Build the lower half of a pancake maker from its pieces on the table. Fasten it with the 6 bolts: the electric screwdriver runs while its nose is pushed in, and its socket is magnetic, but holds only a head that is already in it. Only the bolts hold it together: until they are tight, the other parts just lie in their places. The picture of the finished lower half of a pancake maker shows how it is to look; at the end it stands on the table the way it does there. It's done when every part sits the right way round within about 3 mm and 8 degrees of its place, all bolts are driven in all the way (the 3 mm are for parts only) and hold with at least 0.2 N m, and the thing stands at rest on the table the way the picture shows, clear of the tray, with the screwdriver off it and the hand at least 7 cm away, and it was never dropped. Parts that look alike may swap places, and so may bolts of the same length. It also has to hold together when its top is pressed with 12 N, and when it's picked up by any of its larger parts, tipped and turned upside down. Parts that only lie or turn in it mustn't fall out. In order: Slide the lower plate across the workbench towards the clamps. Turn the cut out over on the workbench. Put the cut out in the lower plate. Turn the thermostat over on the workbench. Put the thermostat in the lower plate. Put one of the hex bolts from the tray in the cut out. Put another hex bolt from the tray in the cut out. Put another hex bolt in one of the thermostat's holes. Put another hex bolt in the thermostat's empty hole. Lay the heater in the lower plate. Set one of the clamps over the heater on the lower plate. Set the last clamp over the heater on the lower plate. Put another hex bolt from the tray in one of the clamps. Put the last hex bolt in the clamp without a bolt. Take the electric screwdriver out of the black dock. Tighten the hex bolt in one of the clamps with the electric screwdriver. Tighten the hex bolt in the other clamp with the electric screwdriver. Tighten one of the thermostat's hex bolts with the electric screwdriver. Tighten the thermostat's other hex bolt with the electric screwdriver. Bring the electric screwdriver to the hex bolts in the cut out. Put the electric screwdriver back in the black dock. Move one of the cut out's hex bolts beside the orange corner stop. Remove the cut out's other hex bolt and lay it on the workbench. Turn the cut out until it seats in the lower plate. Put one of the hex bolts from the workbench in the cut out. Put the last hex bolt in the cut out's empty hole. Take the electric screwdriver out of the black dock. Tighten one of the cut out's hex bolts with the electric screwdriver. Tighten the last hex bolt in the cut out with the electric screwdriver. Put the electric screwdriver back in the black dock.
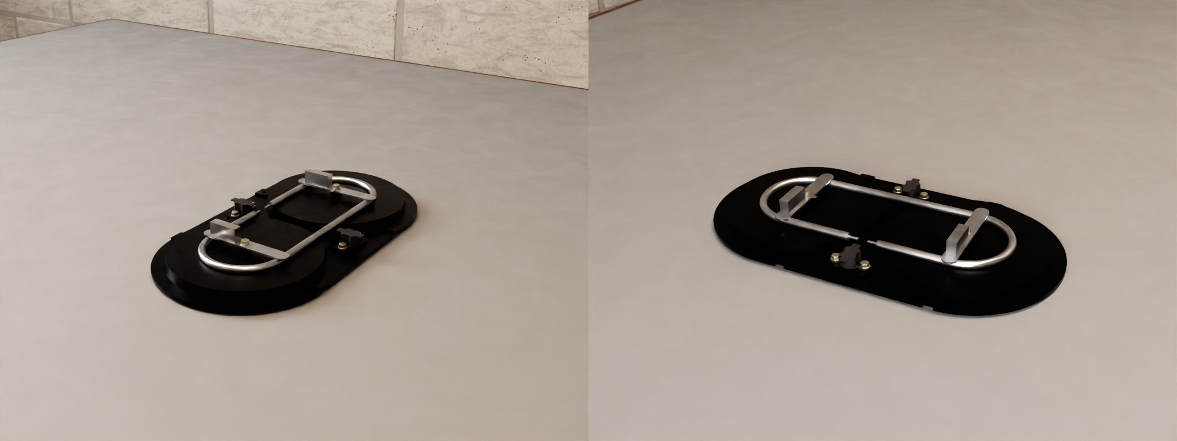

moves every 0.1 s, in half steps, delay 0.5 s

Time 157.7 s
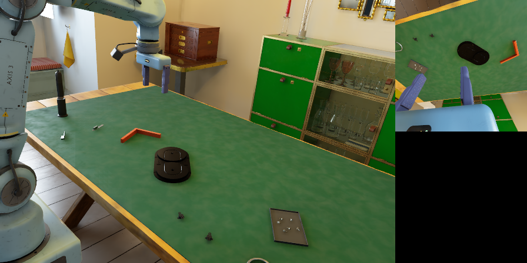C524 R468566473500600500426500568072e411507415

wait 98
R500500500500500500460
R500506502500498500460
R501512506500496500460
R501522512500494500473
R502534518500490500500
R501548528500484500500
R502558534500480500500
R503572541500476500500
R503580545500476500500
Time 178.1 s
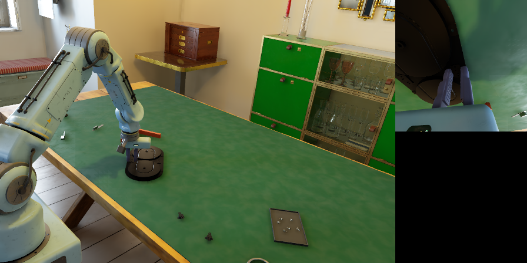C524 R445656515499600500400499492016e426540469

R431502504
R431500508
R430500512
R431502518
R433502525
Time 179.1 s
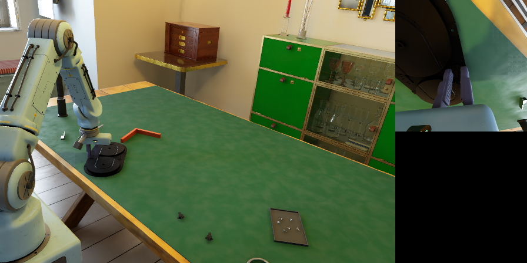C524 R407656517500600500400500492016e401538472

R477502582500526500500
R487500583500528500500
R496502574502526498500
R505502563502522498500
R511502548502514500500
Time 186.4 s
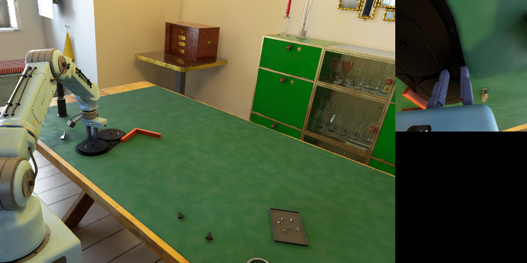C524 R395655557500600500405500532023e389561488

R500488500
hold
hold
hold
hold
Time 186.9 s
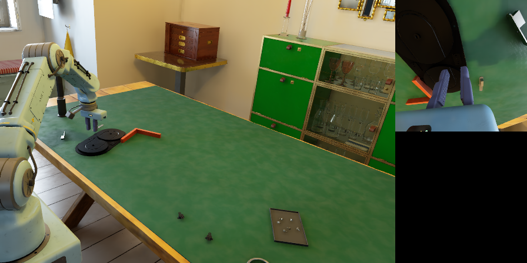C524 R395646557500600500405500532023e389556485

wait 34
B500507500
B500519500
B500533500
B500544500
R500500500 B500552500
B500556500
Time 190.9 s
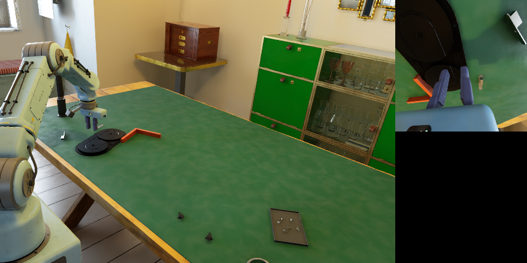C524 R395645557500600500405500532023e388556486

B500556500
B500552500
B500544500
B500535500
B500522500
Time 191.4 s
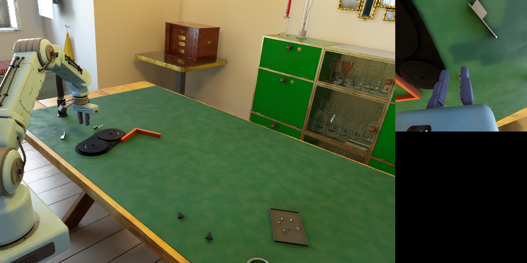C524 R379645572500600500405500532023e370556502

hold
hold
hold
hold
hold
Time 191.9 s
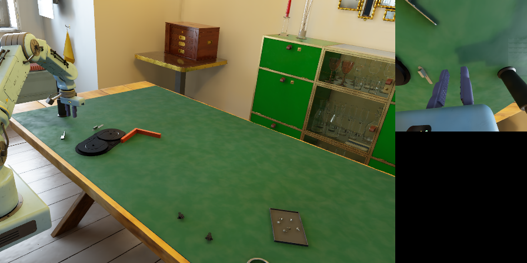C524 R360645589500600500405500532023e354556517

hold
hold
hold
hold
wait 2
R500500500500500500519
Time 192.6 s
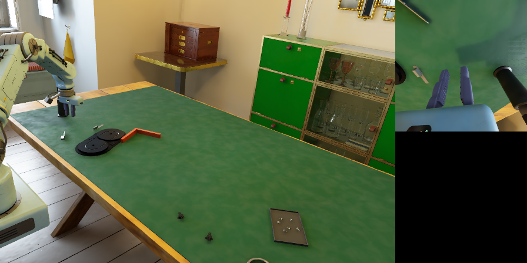C524 R360645589500600500405500532023e354556517

R504500496500504500500
R509500491498508500500
R516500482498512502500
R523500472496518502500
R534500464494526503500
R539500458494532503500
R544500453494534503500
R544500449493536505500
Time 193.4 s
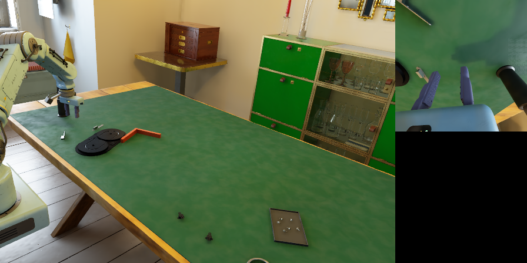C524 R362645587500600499407500537042e355554516

R544502451493536505500
R546500453493534505500
R546498451495534506500
R546498451495536506500
R544500451495536508500
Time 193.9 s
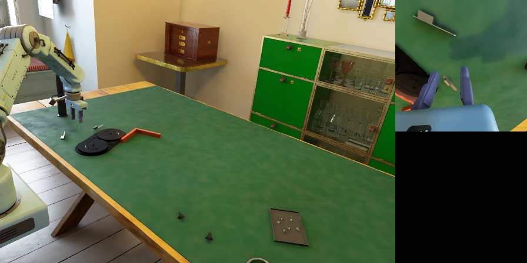C524 R372645576496600494420500560042e358549514

R544500453495534508500
R546500451495534508500
R546498451497534508500
R546500451497534508500
R544500453497536508500
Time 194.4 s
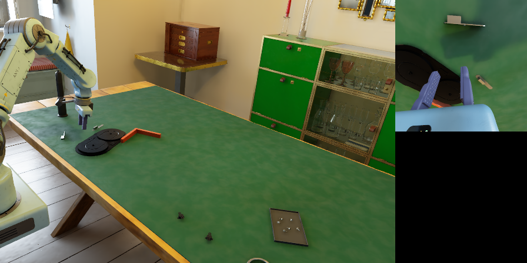C524 R385645562487599492448500586042e367542508

R544500453497536508500
R544500451499534508500
R544500451499534508500e528488481
R546500453499534508500
R546500453501536508500
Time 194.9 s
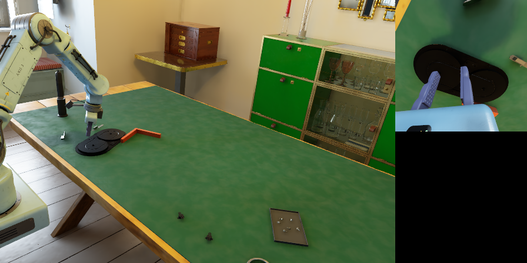C524 R397645549479598495476500597042e375538504

R548500451501536508500
R546500451501534506500
R544500453501534506500
R546498451503536508500
R546500451503536508500
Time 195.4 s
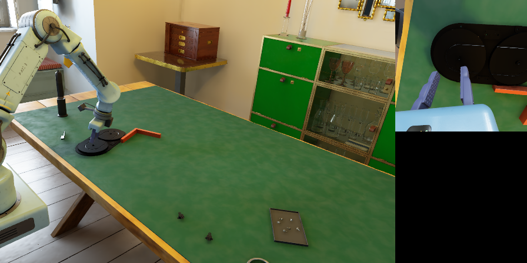C524 R410645535470595504513500599042e386534498

R544500451503536506500
R542498450503534506500
R544498451505534507500
R546500451505534507500
R546500451505536507500
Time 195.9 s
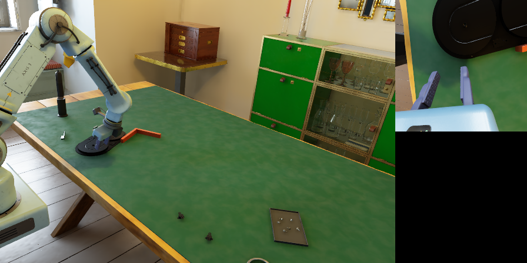C524 R422645523467593516543500590042e394533492

R546500453506536505500
R544500453506534505500
R544500451506534505500e529502477
R544500449508536503500
R544500451508536503500
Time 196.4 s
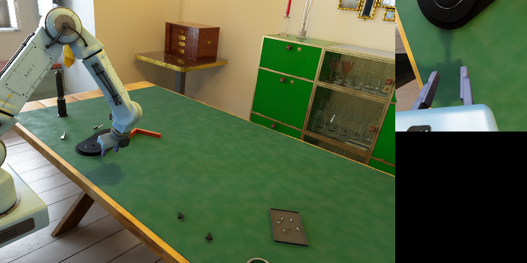C524 R435645508469590532573500568042e406531482

R546500451508536503500
R544500451506534503500
R544500451508534503500
R544500453508534501500
R544500453508536501500
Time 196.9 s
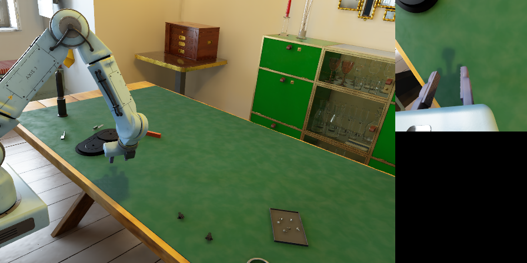C524 R446645496478586545590500543042e413531476

R542500450508536501500
R544502451508534499500
R546500451508534499500
R544500453506534499500
R544500453506536499500
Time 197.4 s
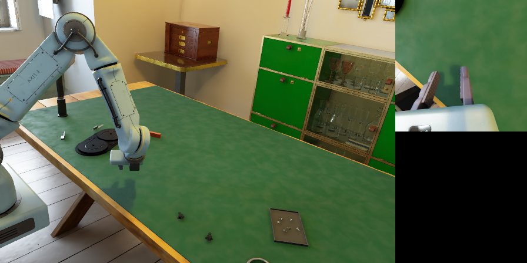C524 R459645483493583556599500511042e421533468

R544500453508536497500
R546500451508536497500
R544500451506534497500
R544500453506536497500
R544500453507536495500
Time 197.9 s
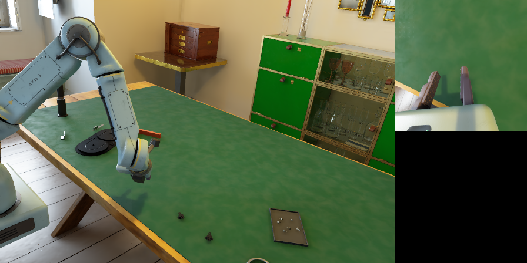C524 R472645468516578561597501474042e429535460

R544500451507534495500
R544500451505534494500
R546500451505536494500
R546500453505536492500
R544500453505534492500
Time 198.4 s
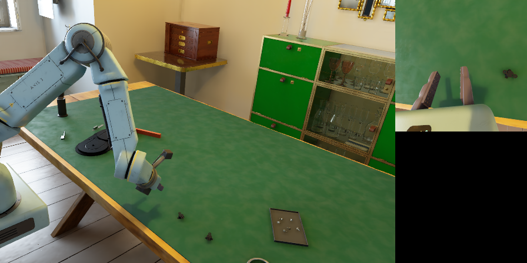C524 R484645456536573558584501446042e433538456

R541504454505534494500
R539510456503532494500
R527524471501522494500
R516534484500514496500
R507532493
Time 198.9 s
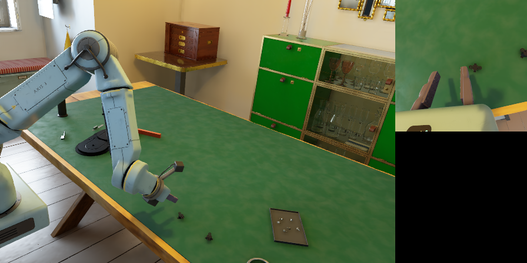C524 R497645441560567544559500419042e438543453

R502522498
R500510500
hold
hold
hold
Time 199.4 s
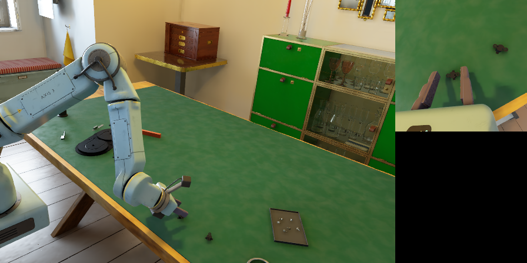C524 R504651434569564533543500410042e443549455

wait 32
R500500500502500500494
R500502502e501506508
R498506504500502500500
R497508506
R498508504
R498508504
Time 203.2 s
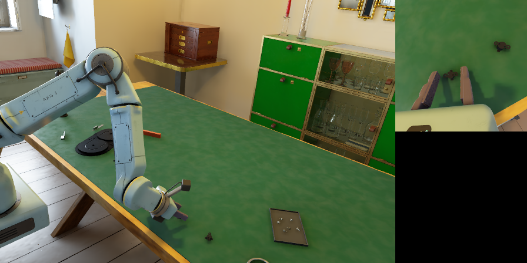C524 R504653434569564533543500410042e445552455

R498508504
R498508504
R498508504
R498504504
R500502504
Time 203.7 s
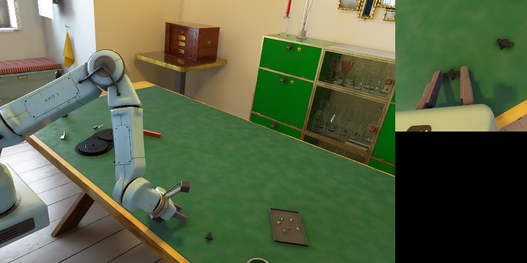C524 R503655435569564533542500409036e445554457

hold
hold
hold
hold
hold
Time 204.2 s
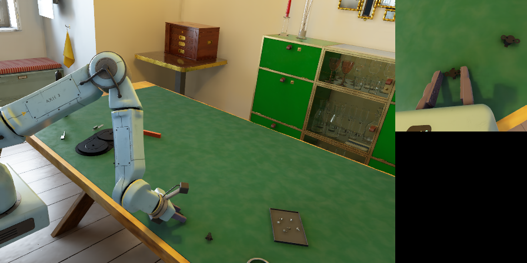C524 R503656435570564533542500409036e446555458

R500498500500500500464
hold
hold
hold
hold
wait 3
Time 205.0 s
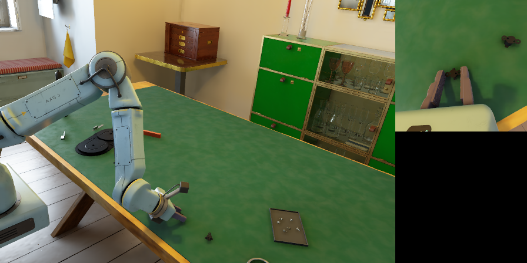C524 R503656436570564533542500409030e446555458

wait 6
R500498500
R498492500500500502500
R498490500497500508500
R500494500492500519500
R502496502489500527500
R500498500486500531500
R498500500484500532500
R500500500484502534500
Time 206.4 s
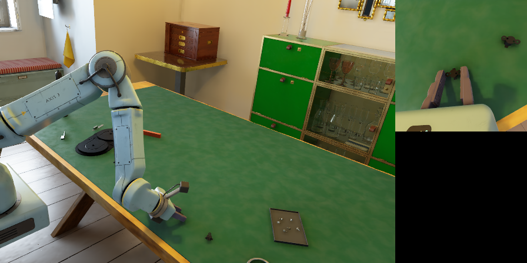C524 R503655436569565533542501409030e445554458

R500500500484502532500
R500498500484500532500
R500500500486500533500
R500502500486500533500
R498502500484500532500
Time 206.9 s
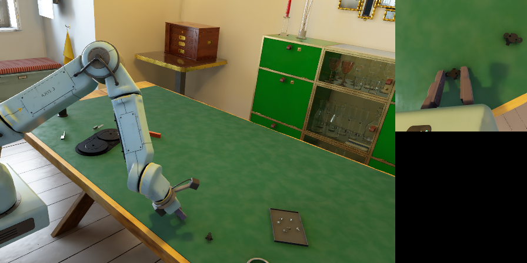C524 R503654436551583525542501409030e441548459

R498502498484502534500
R498502498484502534500
R498502500484500532500
R498500500486500533500
R500502498486500533500
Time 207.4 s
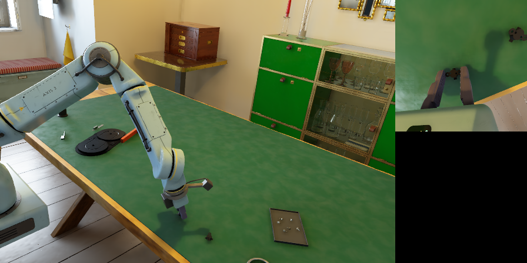C524 R503654436520597510542501409030e441553467

R500502498484500532500
R498500500484500532500
R498500500486500533500
R500502500486500535500
R500502500486500531500
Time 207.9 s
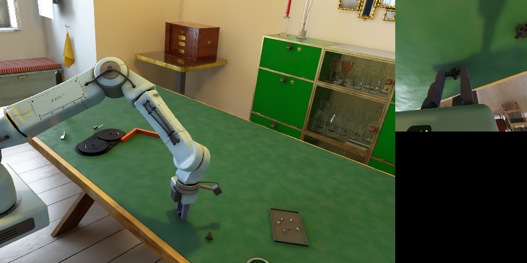C524 R502654436492600497541501409030e445563472

R498502500487500525500
R500502500492500517500
R502506500
R502506500
R502506500500500498500
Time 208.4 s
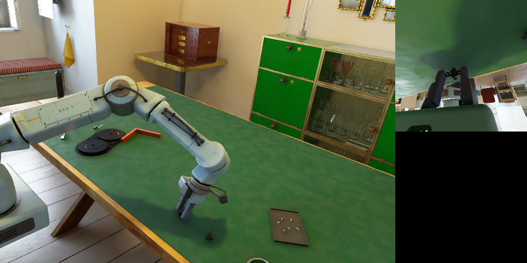C524 R502655435459589482541501409030e452579469

R502506500502500496500
R502504500
R502504502500500498500
R502504502500500498500
hold
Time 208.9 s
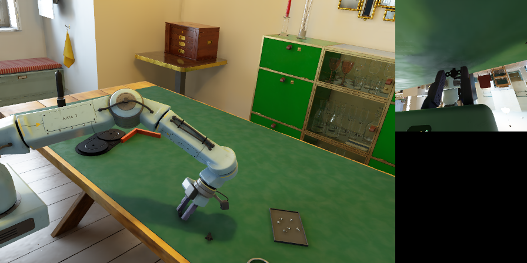C524 R502655435450584478541500409030e454584467

hold
hold
R500504500500500498514
R500504500500500498508
hold
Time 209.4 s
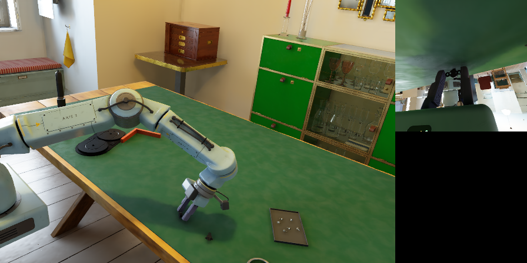C524 R503656436451585478541500409030e454583467

hold
hold
hold
hold
hold
hold
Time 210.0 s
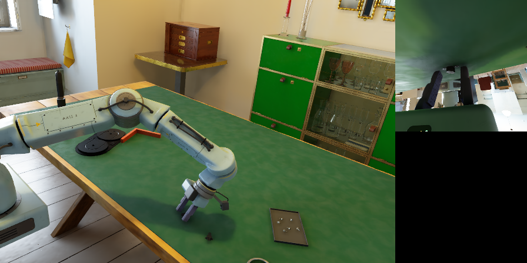C524 R503657436452585478541500409038e454583468

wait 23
R500498500
R500494500
R500488500
R500482500
R500482502503500494500
R498490502508500485500
R494496501511500477480
R492500499513500471500
R492500499514500469500
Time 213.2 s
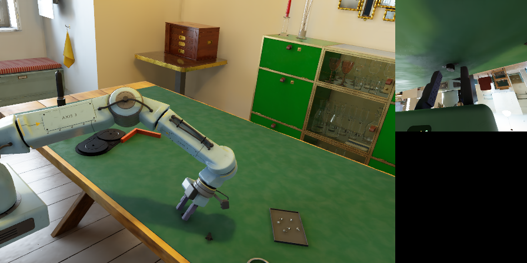C524 R503655436452585478541500409038e454582468

R494500499514500469500
R496502502514500469500
R494502501514500469500
R494502499513500471500
R494500499513500473500
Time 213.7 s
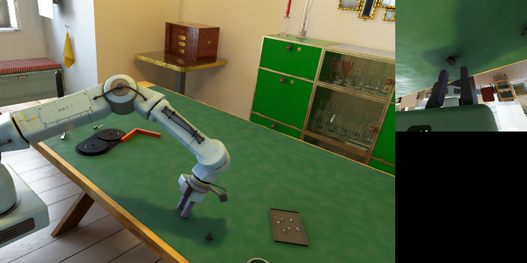C524 R501653436469594487541501409018e448570472

R494500499511500477500
R496500500508500485500
R496500500505500491500
R498500500
hold
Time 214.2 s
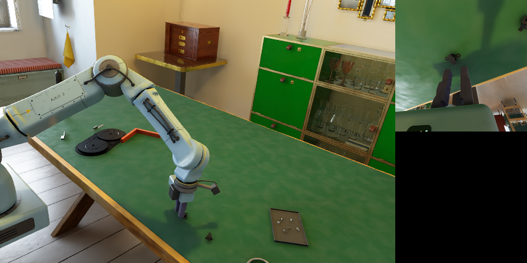C524 R500653436494600498541500409018e443560472

hold
hold
hold
hold
hold
